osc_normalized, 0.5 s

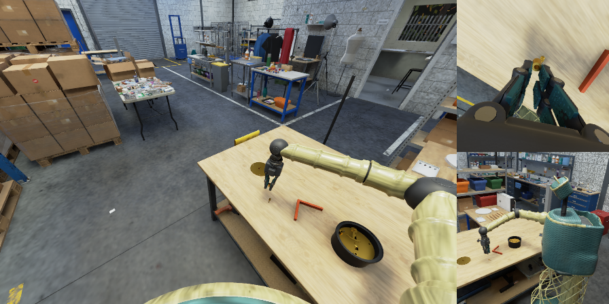R 727 -204 120, -12 6 -99, -46 -89 0, 14. Base. Camera 137 1 800, 79 2 -61, 3 -100 0

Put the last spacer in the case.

[-0.377, -0.528, 0.047, 0.001, 0.005, -0.407, 0.92, 0.000, 0.000, 0.000]
